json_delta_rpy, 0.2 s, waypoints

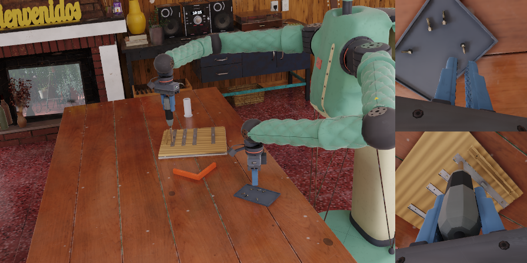R 817 -189 964, 0 0 -100, 71 -71 0, 34. L 570 307 803, 0 0 -100, -32 -95 0, 12. Camera 1000 1741 1659, -14 -91 -39, -98 19 -8

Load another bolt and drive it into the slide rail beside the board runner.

{"right": {"position": {"x": 0.2, "y": -0.2, "z": -1.4}, "grip": 0.00}, "left": {"position": {"x": -0.2, "y": -0.2, "z": 0.3}}}
